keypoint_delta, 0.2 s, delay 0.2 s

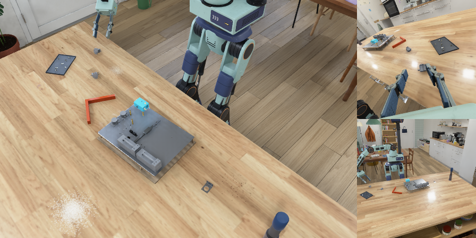R -402 929 1394, -13 49 -86, -98 7 18, 59. Base. Camera 1765, 0 75 66, 100 0 0

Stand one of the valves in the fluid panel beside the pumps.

R510532521457485490470474506 B500500500
